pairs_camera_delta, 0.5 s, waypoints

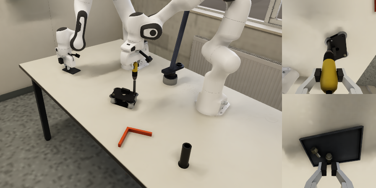R -535 -193 1755, -4 85 53, 70 40 -59, 9. L -33 -158 1350, -3 85 53, -62 40 -68, 31. Camera 818, 4 -85 -53

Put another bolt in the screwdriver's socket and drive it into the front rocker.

R: position x=-3 y=+12 z=+7 rotation rx=+0.0 ry=-0.1 rz=+0.1 grip=+1 | L: position x=+0 y=+4 z=+2 rotation rx=-0.2 ry=-0.2 rz=+1.0 grip=-31
